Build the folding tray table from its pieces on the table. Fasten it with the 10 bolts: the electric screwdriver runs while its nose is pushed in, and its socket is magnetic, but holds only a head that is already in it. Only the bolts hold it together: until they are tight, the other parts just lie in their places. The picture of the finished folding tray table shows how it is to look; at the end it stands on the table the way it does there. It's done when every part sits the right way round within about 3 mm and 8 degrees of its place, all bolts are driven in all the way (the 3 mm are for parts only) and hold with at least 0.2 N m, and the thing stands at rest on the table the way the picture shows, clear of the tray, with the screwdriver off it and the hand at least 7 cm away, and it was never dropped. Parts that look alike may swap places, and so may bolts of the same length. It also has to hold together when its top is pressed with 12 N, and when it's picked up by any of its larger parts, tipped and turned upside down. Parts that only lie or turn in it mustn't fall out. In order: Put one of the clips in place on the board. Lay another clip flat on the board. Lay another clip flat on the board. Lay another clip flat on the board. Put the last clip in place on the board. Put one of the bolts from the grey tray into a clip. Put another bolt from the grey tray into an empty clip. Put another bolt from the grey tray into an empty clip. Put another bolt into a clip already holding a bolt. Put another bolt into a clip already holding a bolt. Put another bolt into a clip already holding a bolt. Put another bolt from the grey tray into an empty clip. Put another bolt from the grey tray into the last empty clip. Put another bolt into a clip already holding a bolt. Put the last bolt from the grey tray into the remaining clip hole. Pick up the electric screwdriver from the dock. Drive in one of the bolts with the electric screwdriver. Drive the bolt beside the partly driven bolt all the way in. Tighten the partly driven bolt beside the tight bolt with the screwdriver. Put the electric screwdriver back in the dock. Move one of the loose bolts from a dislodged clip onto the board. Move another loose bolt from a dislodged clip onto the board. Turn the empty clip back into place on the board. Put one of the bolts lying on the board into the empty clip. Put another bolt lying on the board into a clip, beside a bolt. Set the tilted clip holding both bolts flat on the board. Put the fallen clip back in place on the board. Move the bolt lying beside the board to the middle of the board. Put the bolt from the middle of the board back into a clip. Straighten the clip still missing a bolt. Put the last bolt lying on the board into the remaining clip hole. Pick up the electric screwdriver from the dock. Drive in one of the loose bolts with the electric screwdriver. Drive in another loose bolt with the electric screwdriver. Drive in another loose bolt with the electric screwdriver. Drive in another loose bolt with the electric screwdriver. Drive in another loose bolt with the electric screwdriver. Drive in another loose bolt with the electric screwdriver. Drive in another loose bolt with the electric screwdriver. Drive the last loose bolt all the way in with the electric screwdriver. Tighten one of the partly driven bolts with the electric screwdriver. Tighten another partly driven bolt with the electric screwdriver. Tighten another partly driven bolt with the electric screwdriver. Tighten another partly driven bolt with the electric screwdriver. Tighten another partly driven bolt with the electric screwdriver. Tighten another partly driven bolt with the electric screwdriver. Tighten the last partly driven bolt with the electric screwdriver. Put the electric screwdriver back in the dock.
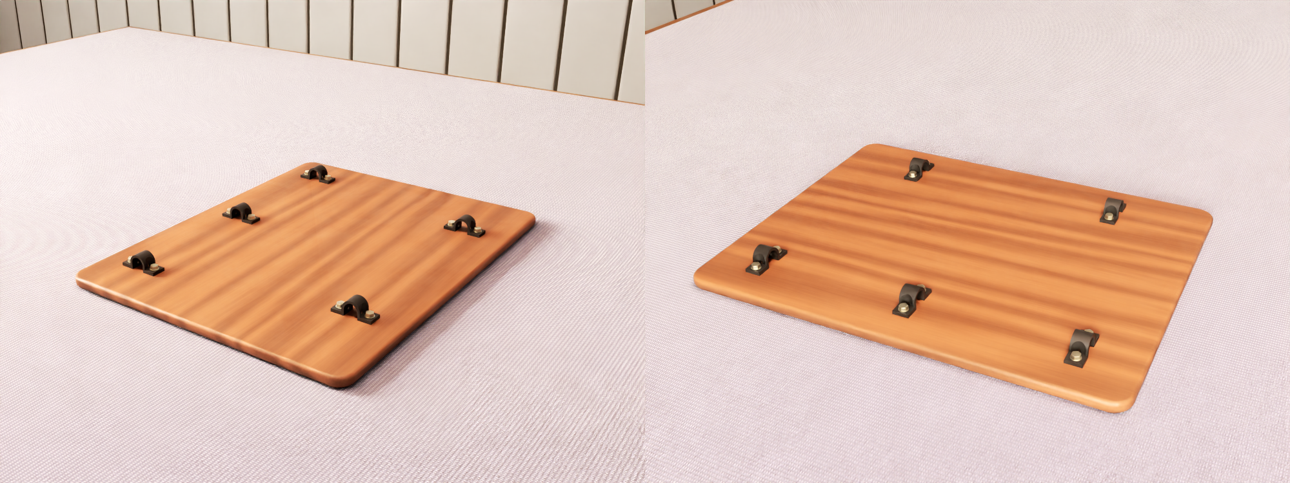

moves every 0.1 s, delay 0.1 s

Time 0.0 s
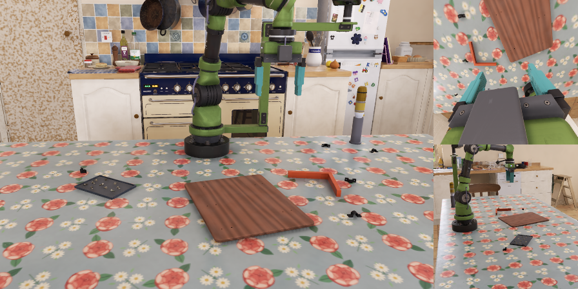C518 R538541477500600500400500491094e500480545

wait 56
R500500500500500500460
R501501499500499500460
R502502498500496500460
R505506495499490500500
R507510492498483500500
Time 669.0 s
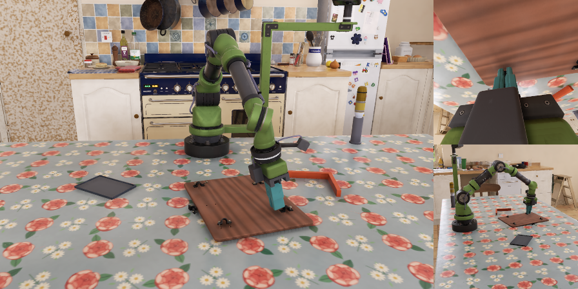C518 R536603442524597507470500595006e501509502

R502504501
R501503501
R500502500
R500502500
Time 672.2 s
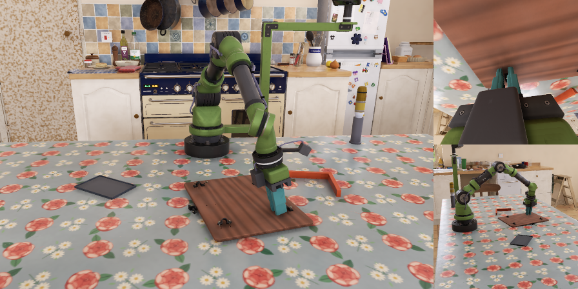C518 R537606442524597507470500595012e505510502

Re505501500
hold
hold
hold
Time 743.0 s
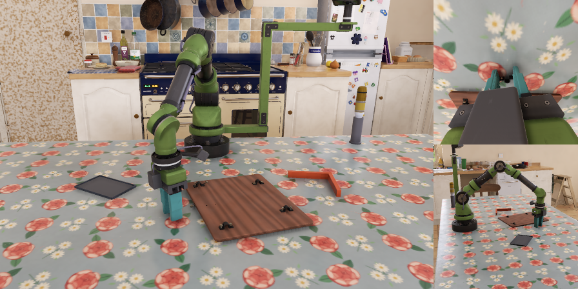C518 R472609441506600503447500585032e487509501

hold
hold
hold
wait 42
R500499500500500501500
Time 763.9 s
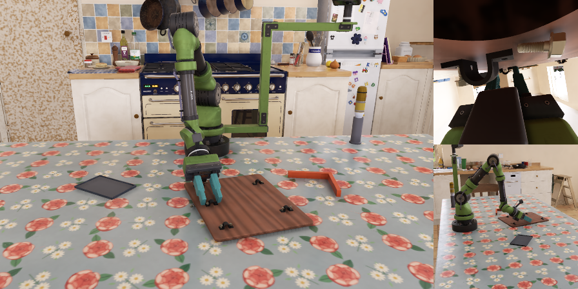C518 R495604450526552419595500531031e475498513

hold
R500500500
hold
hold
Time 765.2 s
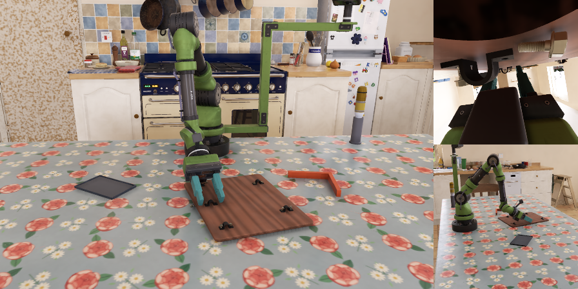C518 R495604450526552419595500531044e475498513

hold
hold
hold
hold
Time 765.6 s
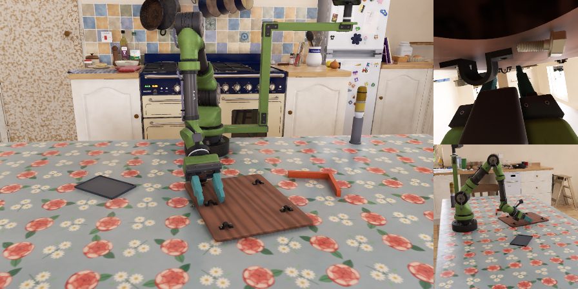C518 R496604450526552419595500531044e479497513

hold
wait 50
R500498500
R500496500
R500494500
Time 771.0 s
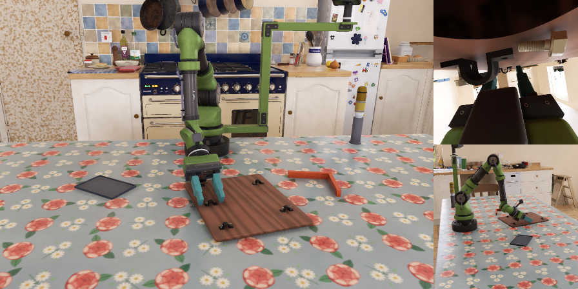C518 R495603450526552419595500531044e479497513

R500492501
R500489501
R500487500500500500468
R500487500
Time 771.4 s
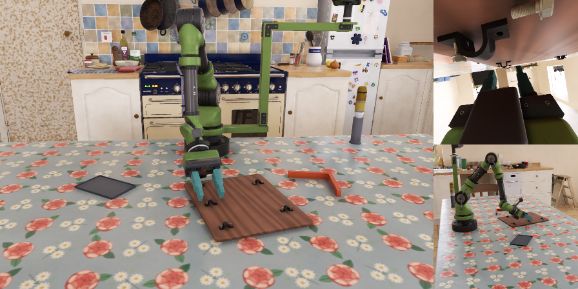C518 R495599450526552419595500531044e480493517

R500490500
R500491500500500501500
R500490499500499502500
R499492499501497507500
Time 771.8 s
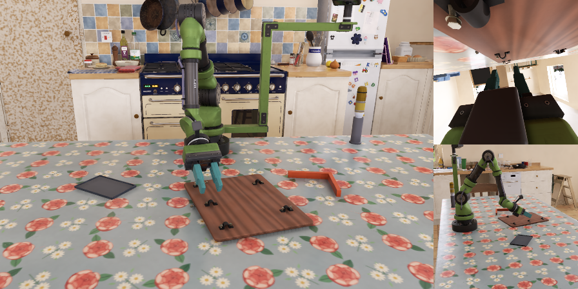C518 R495595450526553419595501531019e481490522

R497497499503494513500
R494501499504490521500
R492503498506485529500
R490503498508480533500
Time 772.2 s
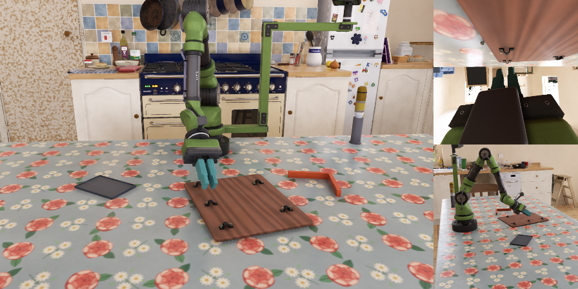C518 R494594450521562424588521542012e485487526

R490503498510477534500
R490503499510477531500
R491504500510479527500
R490503500510480524500
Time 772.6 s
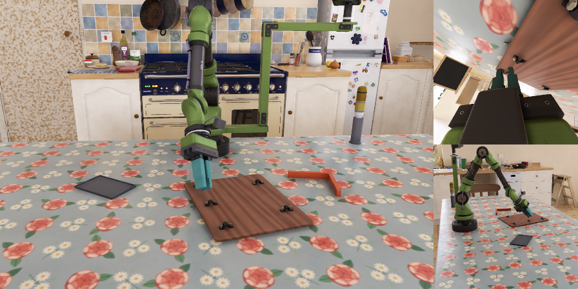C518 R490595449510579440553547571012e485486529

R491502500511480522500e461507497
R490500500512478521500
R493501501514476520500
R491501501515473520500
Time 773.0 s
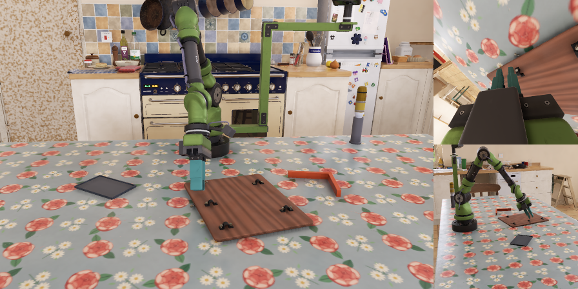C518 R486596449499590456513544589012e470489527

R490502501518469520500
R490502501519469518500
R491501501518472515500
R493502501515478511500
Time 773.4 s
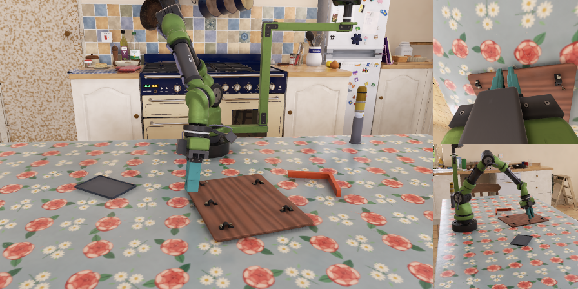C518 R482596450488597478464517592012e463496520

R495505501511484507500
R497511501506491504500
R498516500
R500516500
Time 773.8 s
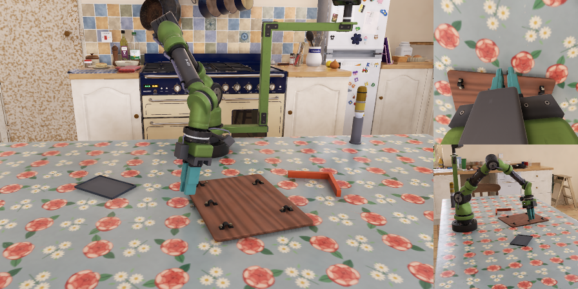C518 R480598450483598488446501584012e462500516

R501511500500500500500
R500505500
hold
hold
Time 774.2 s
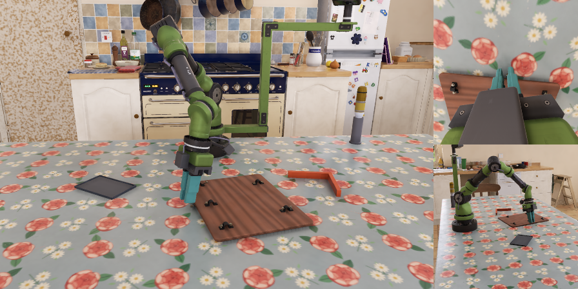C518 R480603450482598489445500584012e462502514

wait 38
R500501500
R500502500500502500500
R500504501500504500500
R500505501500504500500
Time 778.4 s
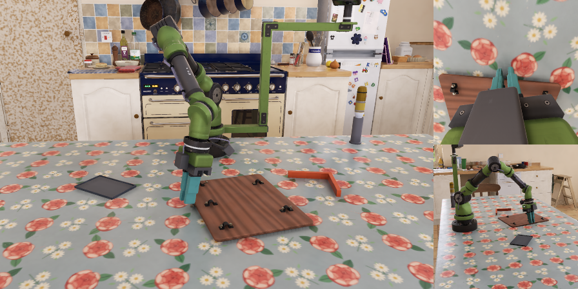C518 R480604450482598489448500585012e462503513

R500505501500503500500
R500503500
R500502500
R500502500
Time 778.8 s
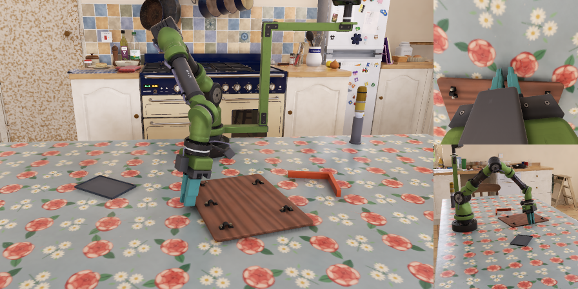C518 R480606450482598489450500587012e463503513

R500502500
R500502500
R500502500
hold
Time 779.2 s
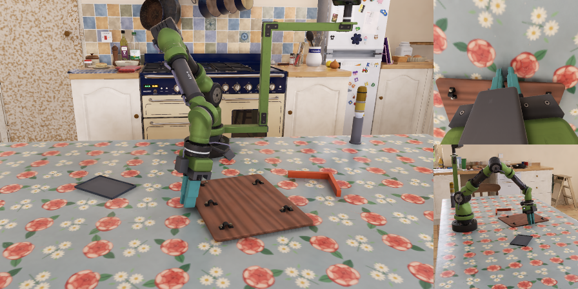C518 R480607450482598489450500587012e463504512

R500502500
R500502500
R500502500
hold
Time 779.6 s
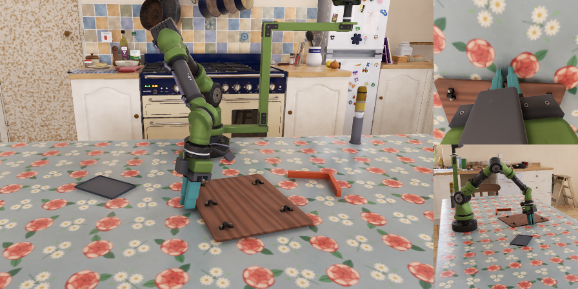C518 R480607450482598489450500587012e463504512

R500502500
R500502500
R500502500
R500502500
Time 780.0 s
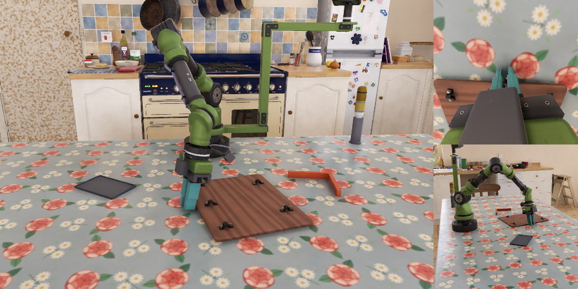C518 R480608450482598489450500587012e463504511

R500502500
R500502500
R500503500500500500487
hold
R500500500
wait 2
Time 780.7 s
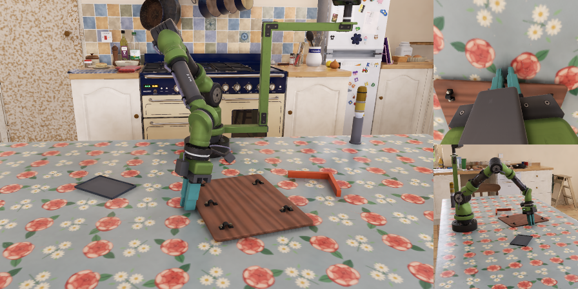C518 R480608450482598489450500587006e463504511

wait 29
R499500500
R498499499
R497497499
R496495498
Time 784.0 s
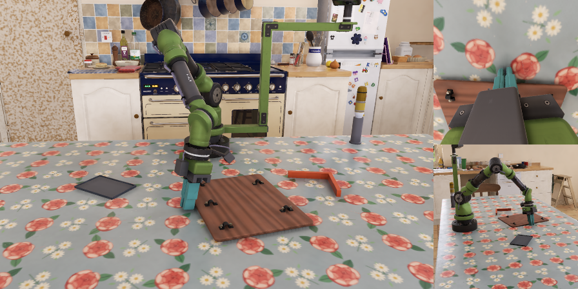C518 R479608450482598489450500587006e462504512

R496492498
R497488499
R498485500
R499483500
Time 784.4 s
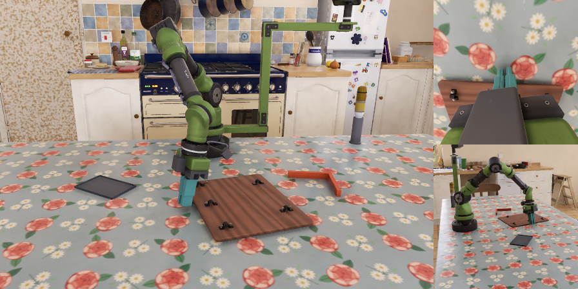C518 R478604450482598489450500587006e462502514

R499486500
R500490499
R502494499500501501500
R503495500499502502500
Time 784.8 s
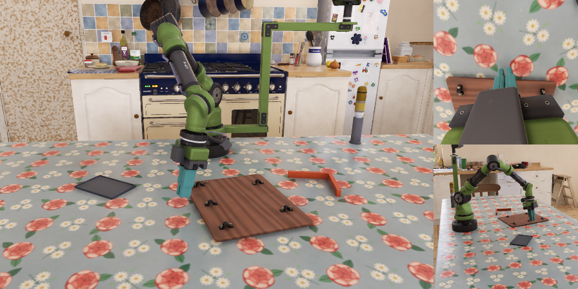C518 R478599449482598489450500587006e463500516

R507496500495505503500
R514498499491509506500
R524500499487516508500
R536499501484523507500
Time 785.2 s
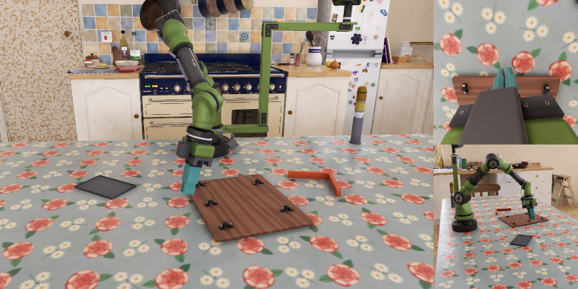C518 R482597449474595483459505591006e472497515

R544499505485528501500
R549499509490531494500
R549500512499532489500
R547502515508531486500
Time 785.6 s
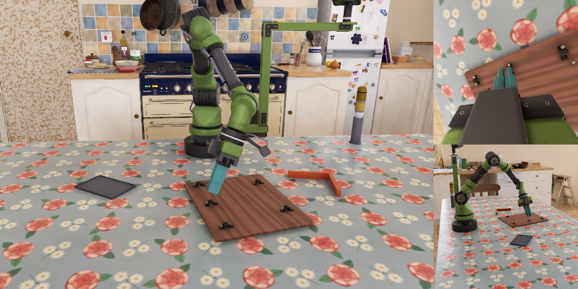C518 R498597451466591478493521598006e485496514

R539503514512526487500e499517482
R527502511512518491500e492518482
R515505507509511494500e490517484
R507512504505505497500e490516487
